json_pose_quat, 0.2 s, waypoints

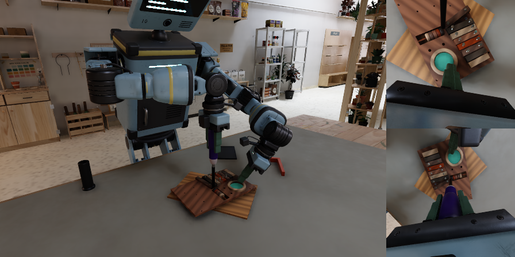R 497 -28 185, 0 0 -100, 100 -7 0, 34. L 533 73 44, -34 -41 -85, -76 64 0, 0. Base. Camera 1022 -445 472, -80 51 -31, 55 83 -3
{"right": {"position": [0.497, -0.028, 0.185], "rotation": [0.001, -0.733, -0.680, -0.001], "gripper": 0.034}, "left": {"position": [0.533, 0.073, 0.044], "rotation": [0.252, 0.405, -0.871, 0.118], "gripper": 0.000}, "base": [0.000, 0.000, 0.000]}

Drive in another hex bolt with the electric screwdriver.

{"right": {"position": [0.497, -0.027, 0.185], "rotation": [0.000, -0.734, -0.679, -0.003], "gripper": 0.020}, "left": {"position": [0.532, 0.074, 0.035], "rotation": [0.249, 0.408, -0.871, 0.113]}}
